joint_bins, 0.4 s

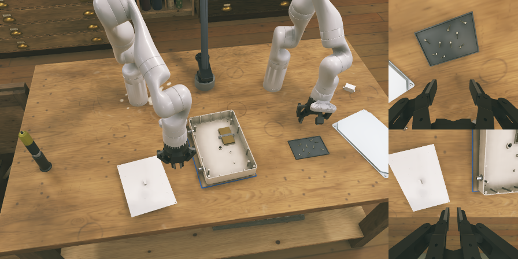R joints 4 35 -19 81 12 65 -25, 559 -190 191, 0 0 -100, 0 100 0, 15. L joints 9 23 23 127 -14 35 39, 373 379 101, -3 0 -100, -25 -97 0, 63. Camera 1148 -214 1131, -61 8 -79, 14 99 0

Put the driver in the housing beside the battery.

128 128 128 128 128 128 128 45 64 128 121 129 131 125 202 187
